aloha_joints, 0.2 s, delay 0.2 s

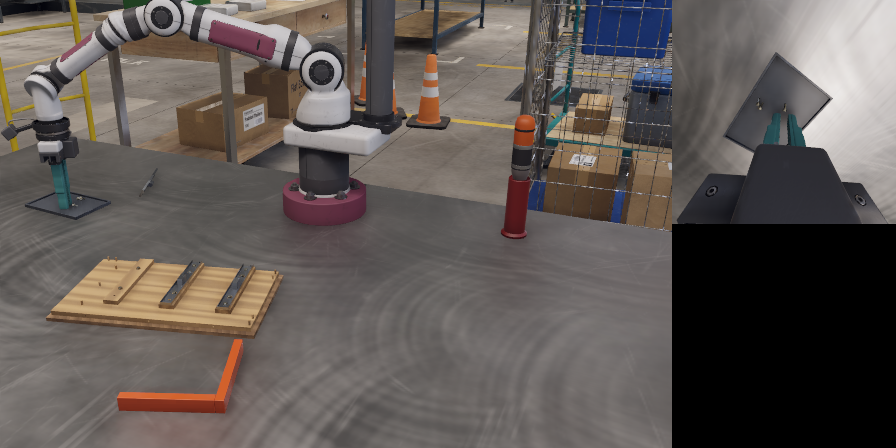R joints 66 66 58 -18 66 158, 215 -492 776, 0 0 -100, 88 47 0, 10. Camera 1176 582 1318, -82 -39 -41, -42 91 -1
[1.158, 1.144, 1.007, -0.318, 1.158, 2.751, 0.12]

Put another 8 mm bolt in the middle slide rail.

[1.158, 1.121, 1.055, -0.308, 1.131, 2.759, 0.12]
